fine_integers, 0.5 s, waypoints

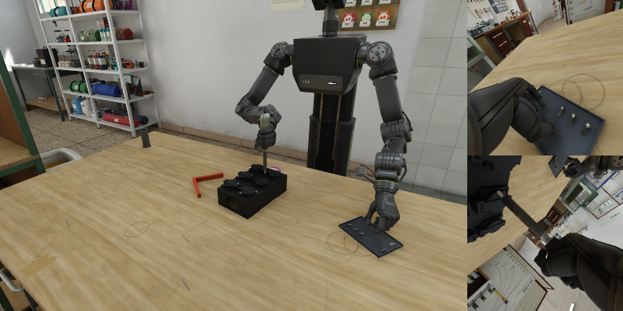R 622 -29 221, 96 -25 -9, 23 96 -17, 0, tips 30 53 86, 17 30 60, 5 26 63, -7 23 60, -18 23 58. L 598 351 26, 20 -28 -94, -81 -58 0, 6, tips 14 -26 91, 15 -53 92, 5 -37 62, -9 -34 55, -18 -33 50. Base. Camera 1338 426 577, -72 -55 -42, -59 81 -5
62195,-2939,22058,726,16674,-3188,0,2985,5321,8603,1657,2951,6033,460,2630,6261,-707,2251,5987,-1755,2281,5835,59830,35082,2585,26198,-13411,4599,580,1418,-2632,9082,1476,-5260,9158,547,-3683,6243,-853,-3421,5543,-1803,-3312,4969,0,0,0

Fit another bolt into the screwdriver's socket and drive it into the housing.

65872,-2430,21640,-21,15311,-4412,0,2879,5520,8531,1657,3751,4533,436,3829,4664,-881,3743,4471,-1871,3486,3644,59820,35084,2600,26198,-13412,4604,560,1478,-2602,9046,1437,-5246,9149,544,-3692,6262,-852,-3421,5550,-1790,-3314,4949,1,7,0
